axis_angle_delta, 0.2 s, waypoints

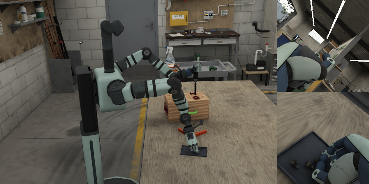R 479 -360 1, 28 -9 -96, -32 -95 0, 0, tips 15 34 89, 16 45 91, 5 38 53, -8 36 47. L 664 2 397, 37 -88 31, -86 -45 -24, 0, tips 33 -54 86, 17 -30 65, 5 -27 61, -7 -25 56. Base. Camera -135 -1635 892, 20 92 -34, 97 -23 -5

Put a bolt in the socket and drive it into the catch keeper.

right position: 0.0 -0.1 0.7; rotation: -0.10 -0.99 -0.05 0.1; thumb: 0.1 0.6 -0.2; index: 0.1 -0.6 -0.3; middle: 0.0 0.0 0.0; ring: 0.0 0.0 0.0
left position: 0.0 0.0 0.1; rotation: 0.90 0.43 0.01 0.2; thumb: -0.4 -1.0 -0.6; index: 0.0 -0.7 -2.2; middle: 0.0 -1.1 -1.6; ring: 0.2 -1.2 -1.4
base: 0.0 0.0 0.0
